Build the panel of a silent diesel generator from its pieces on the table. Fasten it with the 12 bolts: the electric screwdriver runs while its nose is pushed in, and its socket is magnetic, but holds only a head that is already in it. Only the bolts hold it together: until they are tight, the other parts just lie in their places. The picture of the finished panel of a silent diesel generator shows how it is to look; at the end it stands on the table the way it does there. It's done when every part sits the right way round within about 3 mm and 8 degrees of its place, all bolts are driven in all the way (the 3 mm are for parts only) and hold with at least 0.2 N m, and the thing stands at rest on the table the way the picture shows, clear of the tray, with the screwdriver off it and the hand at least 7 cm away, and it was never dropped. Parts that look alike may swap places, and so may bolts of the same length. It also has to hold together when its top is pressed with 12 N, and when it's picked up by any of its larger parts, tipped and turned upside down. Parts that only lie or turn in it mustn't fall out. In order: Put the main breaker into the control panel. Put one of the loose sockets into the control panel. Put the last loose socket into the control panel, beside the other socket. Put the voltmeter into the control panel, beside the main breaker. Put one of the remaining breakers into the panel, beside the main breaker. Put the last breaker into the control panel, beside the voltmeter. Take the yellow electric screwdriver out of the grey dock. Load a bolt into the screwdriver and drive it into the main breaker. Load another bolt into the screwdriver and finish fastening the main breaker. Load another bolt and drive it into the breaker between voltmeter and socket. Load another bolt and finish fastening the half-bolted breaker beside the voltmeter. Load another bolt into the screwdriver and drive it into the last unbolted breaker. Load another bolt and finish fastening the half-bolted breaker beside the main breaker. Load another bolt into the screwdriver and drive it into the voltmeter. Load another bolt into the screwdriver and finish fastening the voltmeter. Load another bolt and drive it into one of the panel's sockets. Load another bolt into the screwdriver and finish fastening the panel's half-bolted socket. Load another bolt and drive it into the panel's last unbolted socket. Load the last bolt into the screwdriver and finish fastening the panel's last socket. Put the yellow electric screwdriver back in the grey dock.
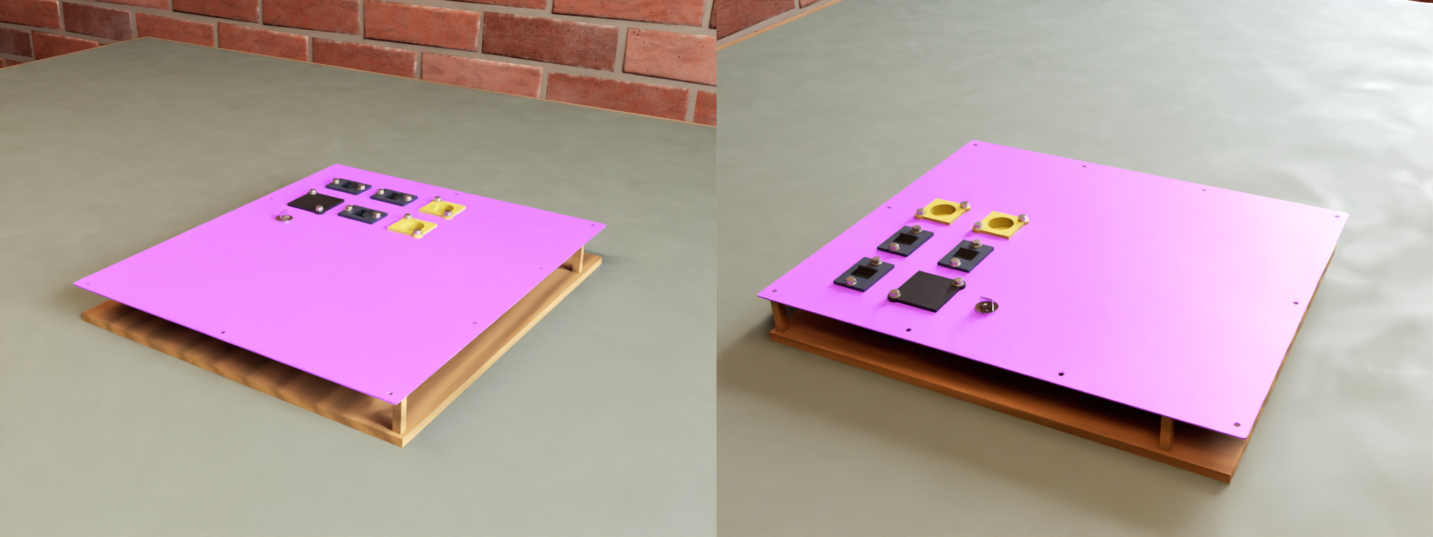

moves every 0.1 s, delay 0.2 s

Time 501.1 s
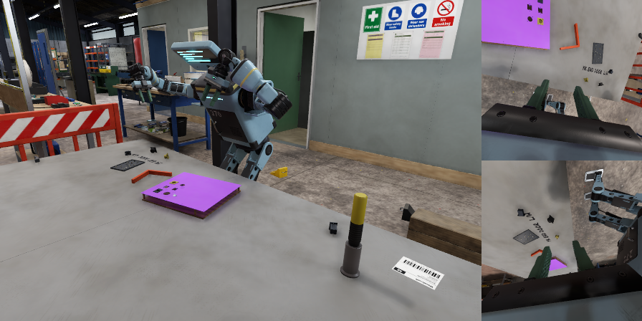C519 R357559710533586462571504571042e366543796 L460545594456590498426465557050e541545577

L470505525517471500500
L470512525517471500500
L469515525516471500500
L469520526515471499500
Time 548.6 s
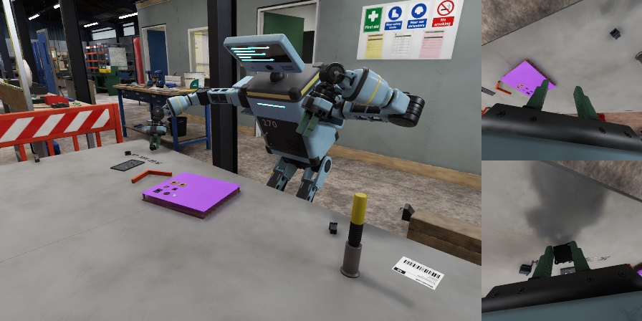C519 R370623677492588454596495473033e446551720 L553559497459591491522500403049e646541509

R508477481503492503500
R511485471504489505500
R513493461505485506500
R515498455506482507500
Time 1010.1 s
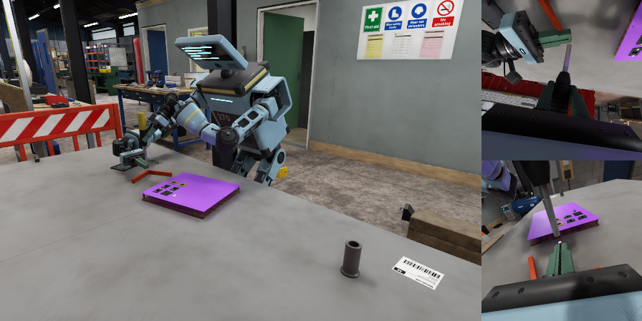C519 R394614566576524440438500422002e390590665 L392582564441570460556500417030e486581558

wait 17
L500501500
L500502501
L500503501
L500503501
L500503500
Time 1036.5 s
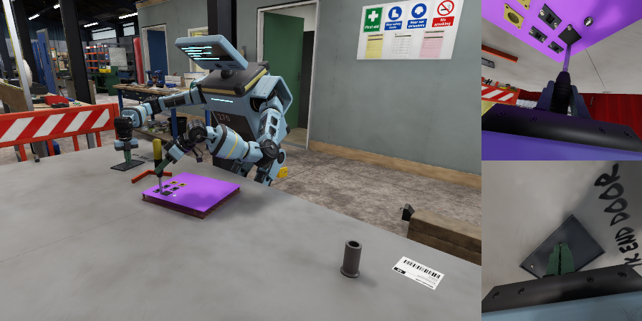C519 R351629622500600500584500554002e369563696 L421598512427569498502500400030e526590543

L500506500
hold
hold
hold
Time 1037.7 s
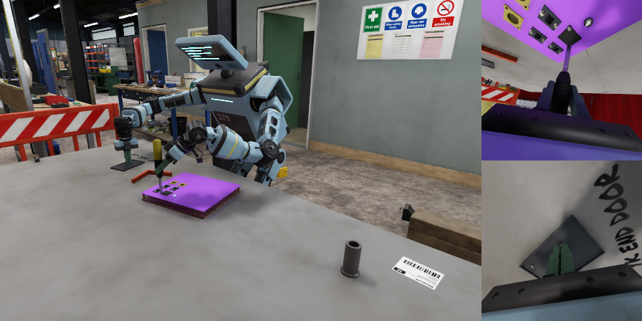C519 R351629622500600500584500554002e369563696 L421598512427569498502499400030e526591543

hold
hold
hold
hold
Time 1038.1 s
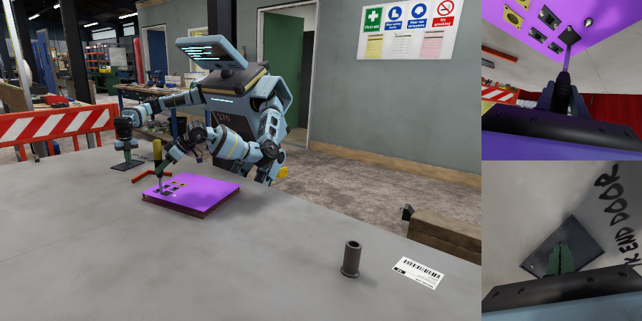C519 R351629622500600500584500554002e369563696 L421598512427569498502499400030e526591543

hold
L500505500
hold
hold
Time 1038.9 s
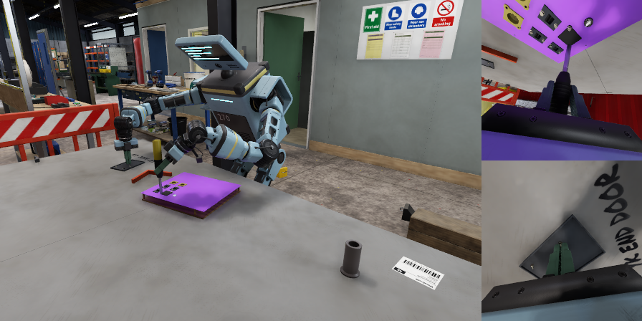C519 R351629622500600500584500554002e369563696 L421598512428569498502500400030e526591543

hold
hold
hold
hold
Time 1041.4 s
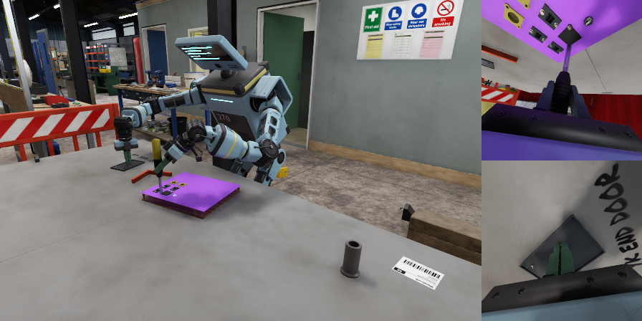C519 R351629622500600500584500554002e369563696 L421597512428570498502500400030e525590543

R503486497498491496500 L494466509500497500500
R505487494498485494500 L491465513500496500500
R507491491497479492500 L488467519500494500500
R509495488495473491500 L485466525500492500500
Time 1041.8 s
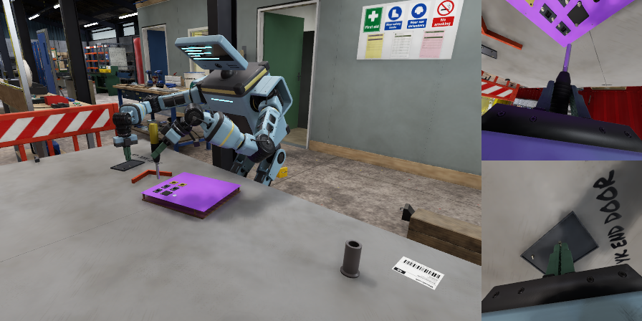C519 R352623621504600499578498562002e368561697 L419581515428569496506500400030e521584540

R510498488493471490500 L482469530500490500500
R510498488492470490500 L481474534500489501500
R510498487490470491500 L480480538500489501500
R511498487488471491500 L479486539500488500500
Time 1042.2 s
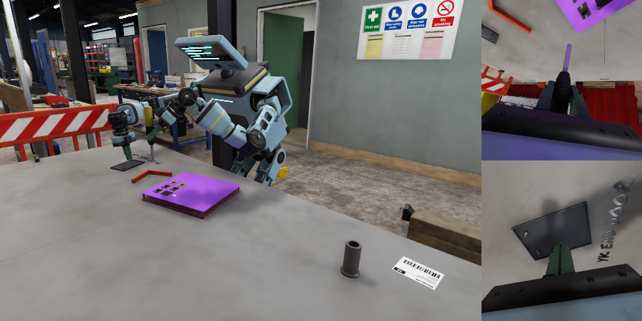C519 R356621616520598495546495588002e369562692 L411568527429570486519500402030e511579541

R511498487487471491500 L479494541500488500500
R511499487486472492500 L480502542500488500500
R511499487484473493500 L481511540500488500500
R510498487482473494500 L482518538500488500500
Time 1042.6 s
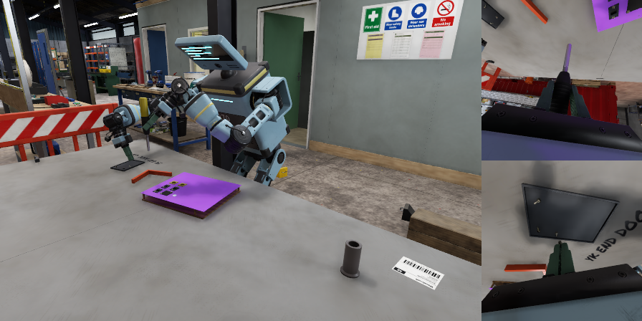C519 R361620610536593490503509600002e370564687 L402563544433569473537500407030e497576546

R510498486481474494500 L484524532500490501500
R510497486480475494500 L486527526500492501500
R511497486479476495500 L490526519500494500500
R511498486477477496500 L494521513500496500500
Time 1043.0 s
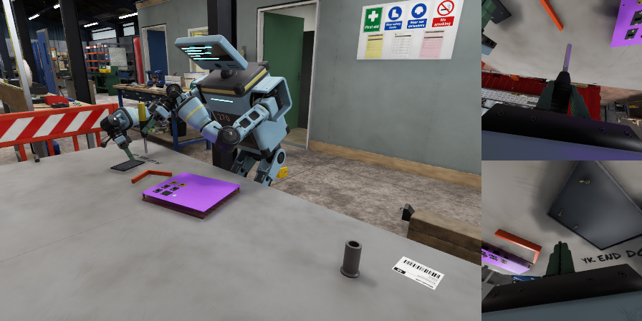C519 R365619604551584483467537587002e372568682 L395572560438569462552500415030e487580556

R510498486476478497500 L497515507
R509497486475479498500 L499509502
R510496486474480499500 L501505500
R510496486473481500500
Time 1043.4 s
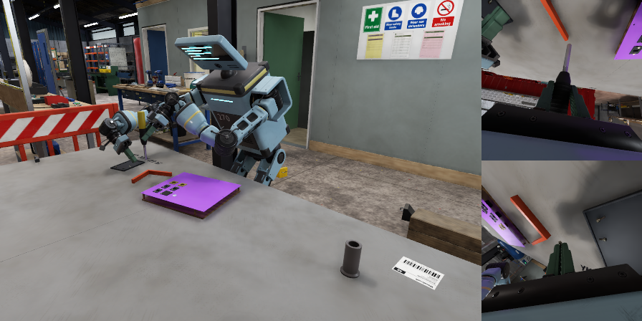C519 R370618598563573475445565552002e375571678 L392581565440569459556500417030e484584561

R509496485472483501500
R510497485472484501500
R509497485471485503500
R509497485470487504500
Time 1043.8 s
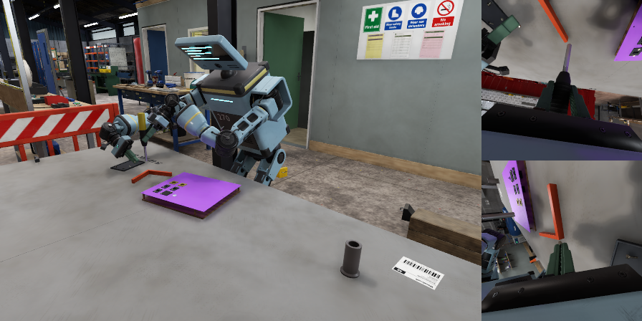C519 R374616592571561466436577505002e377575674 L392582565440569459556500417030e485585561

R508496486470488505500
R509496486470489505500
R509495485469490506500
R508496485469492508500
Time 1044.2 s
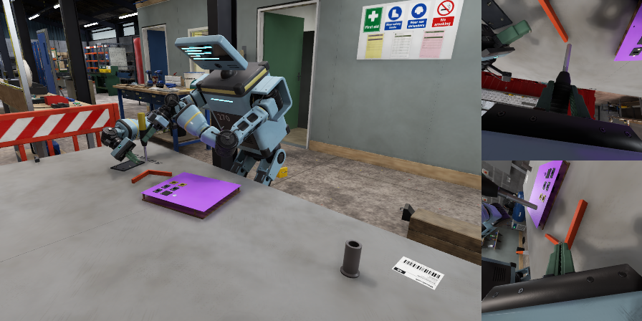C519 R378615585576548456435564459002e380579672 L392582565440569459556500417030e485585561

R508496485469494509500
R509497486470495509500
R510497486474496508500
R513498484479497507500
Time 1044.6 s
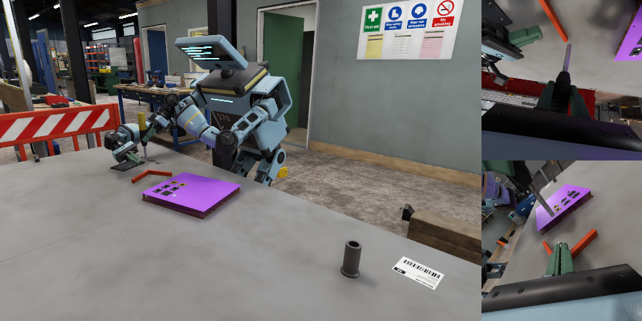C519 R381614579577535447436534431002e384584670 L392582565440569459556500417030e485585561

R515500484486499505500
R517501485492500503500
R517501486496500501500
R515501487
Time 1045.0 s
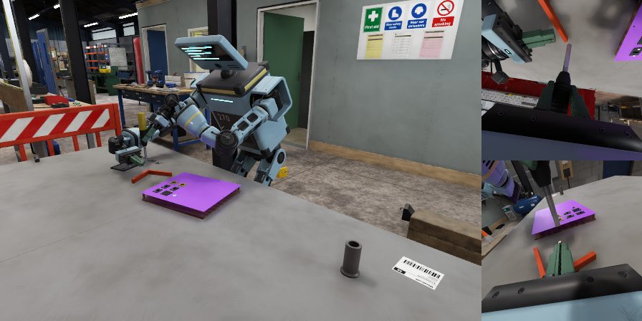C519 R387613571576524440438502422002e387589669 L392582565440569459556500417030e485585561

R512501489
R508500493
R505500496
hold
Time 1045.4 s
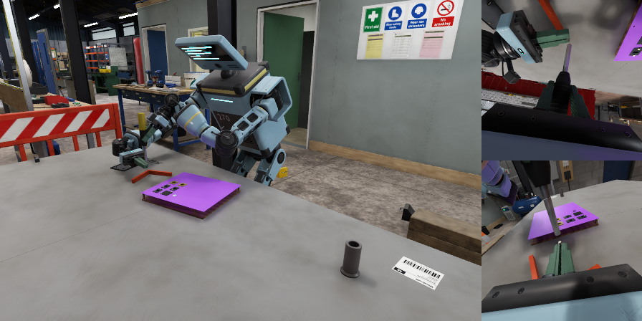C519 R393613566576523439438500422002e390590666 L392582565440569459556500417030e485585561

hold
hold
hold
Le500496497
Le502487489
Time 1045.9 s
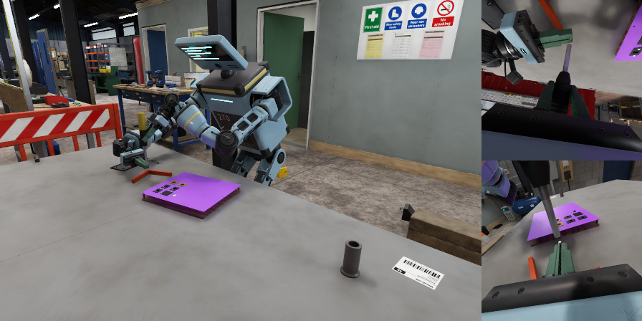C519 R394614565576523439438500422002e391591665 L392582565440569459556500417030e485585561

L500499500e504477481
Le505471478
Le504469479
Le504469482
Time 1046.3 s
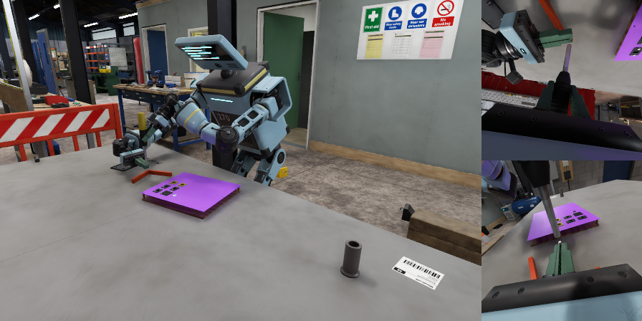C519 R394613565576523439438500422002e391590665 L392582565440569459556500417030e486580557

Le503467485
Le503465487
Le503465489
Le502465492
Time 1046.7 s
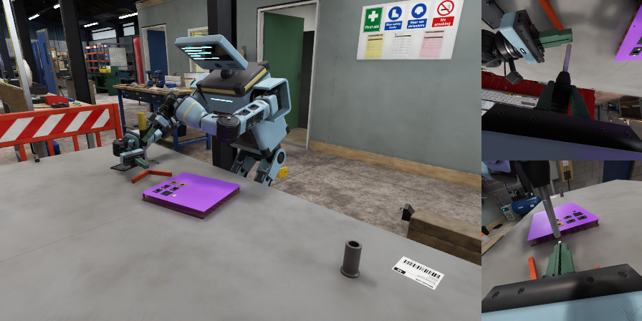C519 R394613565576523439438500422002e391590665 L392582565440569459556500417030e488566549

Le501467494
Le500478497
hold
L500498500500500500500
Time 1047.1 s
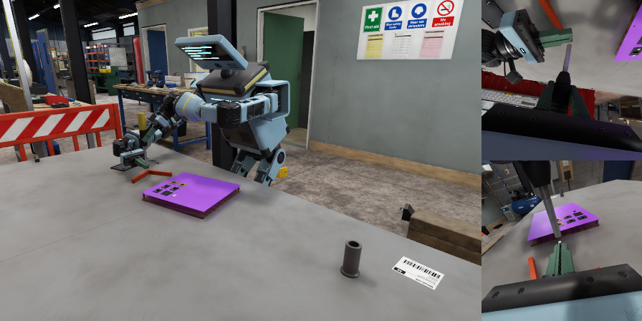C519 R394614566576523439438500422002e391590665 L392582564440569459556500417030e489551545

hold
hold
hold
hold
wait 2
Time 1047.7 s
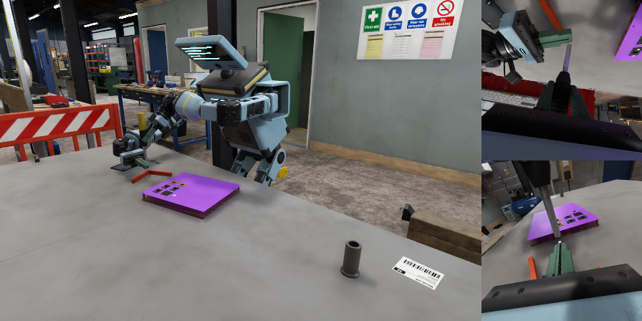C519 R394613565576523439438500422002e391591665 L392582564441569459556500417030e489549545

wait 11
L501501500
L501503500
L501504500
L501504499
R500499501 L501504499
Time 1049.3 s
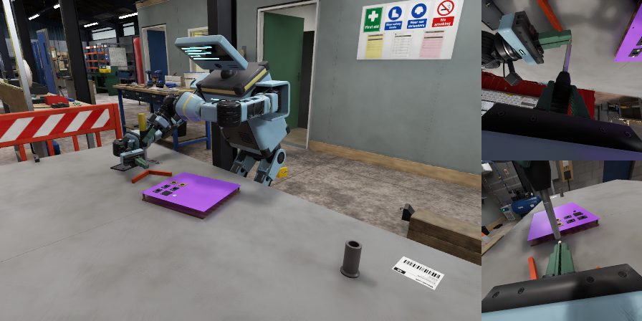C519 R394613565576523439438500422002e391591665 L392583564441569459556500417030e489550544

L500504500
R500500500 L500504501
L500504501
L500504500
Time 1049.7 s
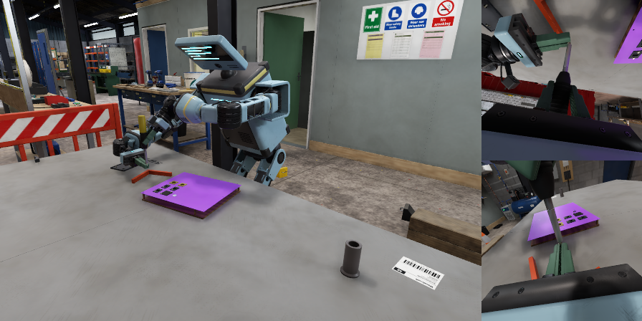C519 R394613566576524439438500422002e390591666 L393585564441569459556500417030e490551544

R500499500 L500499500
hold
hold
hold
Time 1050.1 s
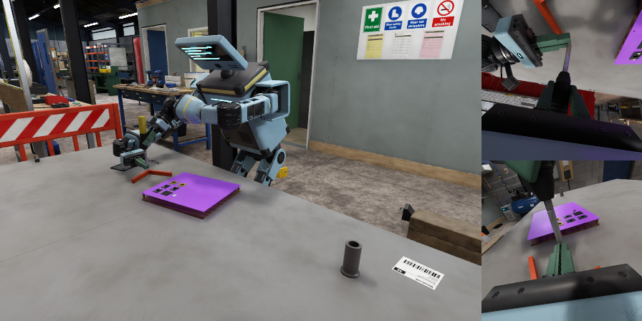C519 R394614566576524439438500422002e391591665 L392586564441569459556500417030e489552544

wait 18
L501500500500502500500
L501500501500505500500
L501500501499509500500
L500500501499512500500
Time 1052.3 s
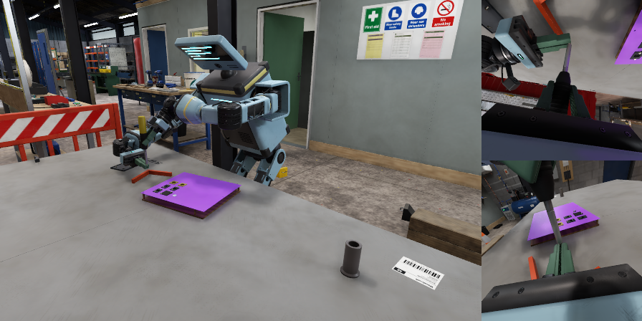C519 R394614566576524439438500422002e391591665 L392586564440569461554500416030e490552544

L499500501500515500500
L499500500500517499500
L500500500500518500500
L501500500500518500500
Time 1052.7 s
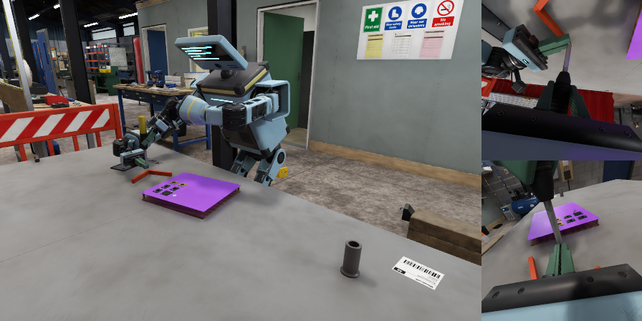C519 R394614566576524439438500422002e391591665 L392586565434569471540500408030e495552541

L501500501499518500500
L500499502499517500500
L500499502500518500500
L500499501500518500500
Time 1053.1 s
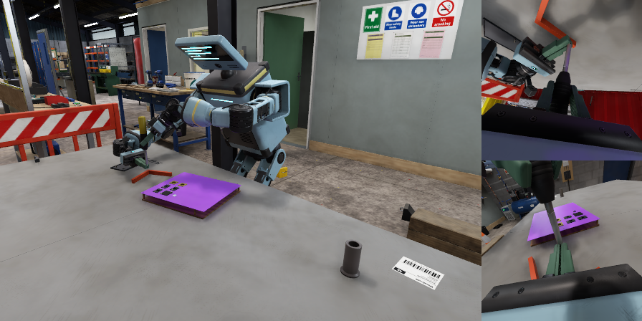C519 R394613565576523439438500422001e391591665 L392586565428569493510500400030e501553537

L501500501500518500500
L501500501499518500500
L501500501499518500500
L501500501499518500500
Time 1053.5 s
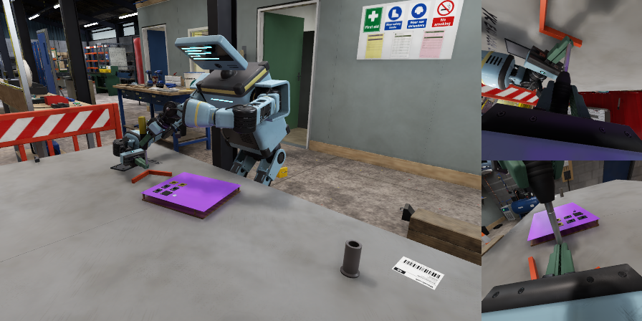C519 R394613566576523439438500422001e391591665 L392586566429569513482500402030e505553536

L501500501499518500500
L501501501499518500500
L500501501500518500500
L501500501500517500500
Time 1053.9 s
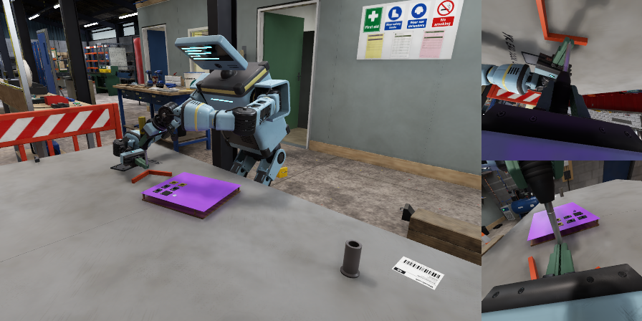C519 R394614566576524439438500422001e391591665 L392586566435569532456500410030e504555536

L500500501499506500500
L500500500499491500500
L500499499500486500500
L500499499500489500500
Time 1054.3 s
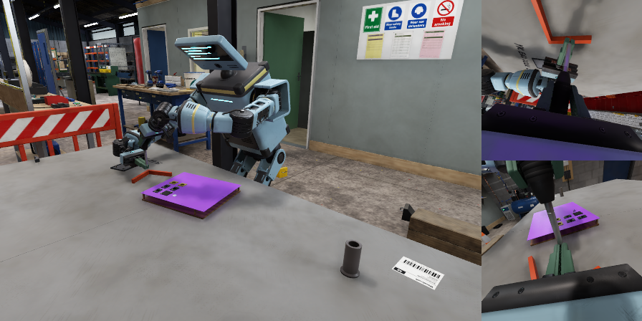C519 R394614566576524439438500422002e391591665 L392586567440569541443500418030e501558538

L500500499500494500500
L500500500500498500500
hold
hold
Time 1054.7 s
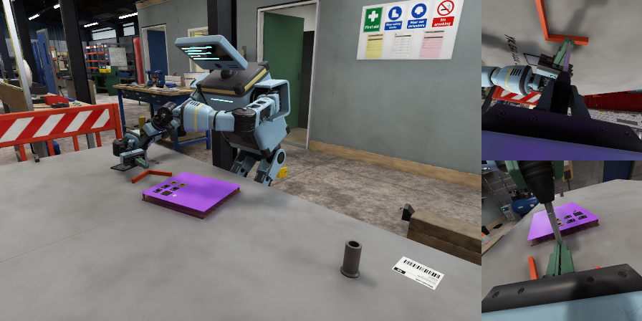C519 R394614566576524439438500422001e391591665 L392586566435569532455500411030e504556537

Le490562521
hold
hold
hold
hold
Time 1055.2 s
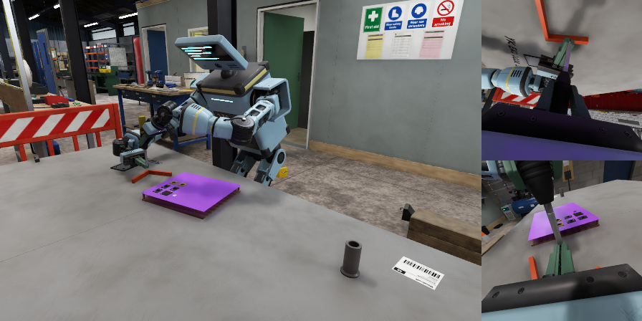C519 R394613566576523439438500422002e390591665 L392586567436570532455499411030e501569541

hold
hold
hold
hold
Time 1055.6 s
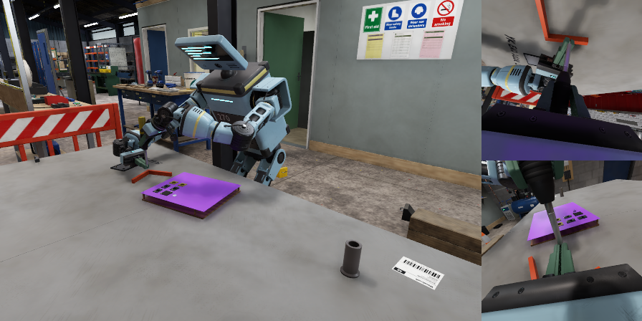C519 R394614566576524439438500422002e391591665 L392586566435569532455500411030e501572542

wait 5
R500500500500500500514
R500500500500500500508
hold
hold
hold
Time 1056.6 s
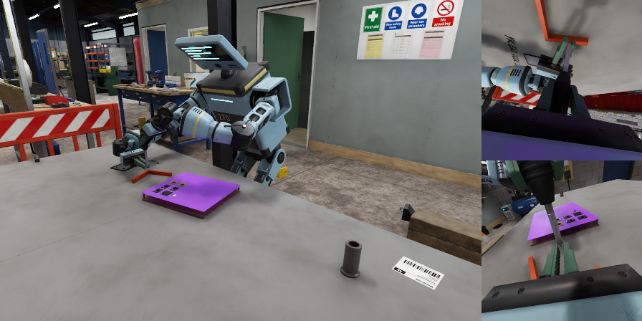C519 R394614566576524439438500422009e391591665 L392586566435569532455500411030e501572542

hold
hold
hold
hold
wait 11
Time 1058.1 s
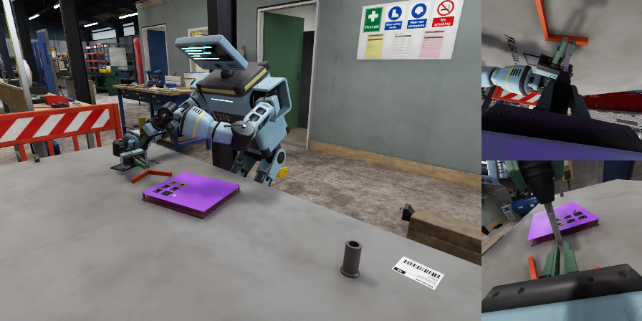C519 R394614566576524439438500422009e391591665 L392586566435569532455500411030e501572542

hold
hold
hold
hold
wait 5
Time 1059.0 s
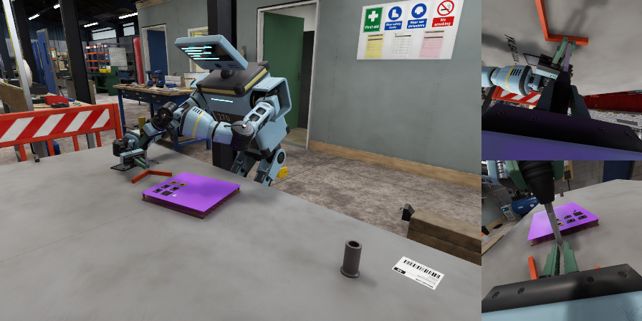C519 R394614566576524439438500422009e391591665 L392586566435569532455500411030e501572542

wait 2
R499499502
R496498504 L500497500
R491497507 L503495498500499500500
R486495511 L508495494500498500500
R481496516502500503500 L516496489500496500500
